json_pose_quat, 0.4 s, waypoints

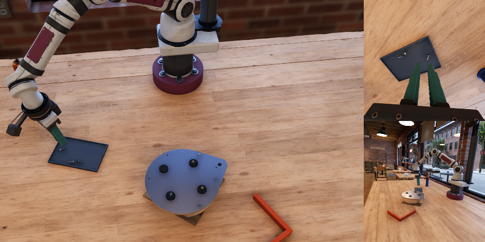R 268 -363 58, -8 13 -99, -76 -65 -2, 14. Camera 985 -111 954, -64 8 -77, 12 99 0
{"arm": {"position": [0.268, -0.363, 0.058], "rotation": [0.042, -0.905, 0.419, 0.063], "gripper": 0.014}}

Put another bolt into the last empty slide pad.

{"arm": {"position": [0.263, -0.371, 0.034], "rotation": [0.036, -0.875, 0.478, 0.063]}}
